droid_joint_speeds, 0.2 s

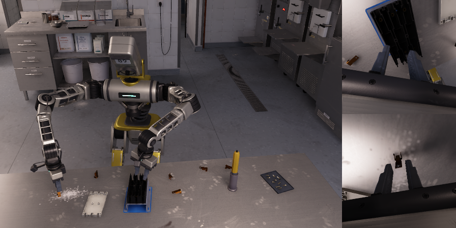R joints 99 36 -123 70 -72 67 84, 544 -270 813, 0 0 -100, -82 -58 0, 26. L joints 107 26 -116 71 -58 74 10, 535 131 913, -6 -19 -98, -44 -88 19, 36. Torso joints 344. Base. Camera 1653 369 1864, -87 -8 -49, -9 100 0

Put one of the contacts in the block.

[-0.04, -0.01, -0.01, 0.00, -0.02, -0.05, 0.01, 0.77, -0.09, 0.43, 0.40, 0.17, 0.13, 0.20, -1.48, 0.77, 0.000, 0.000, 0.000, 0.00]
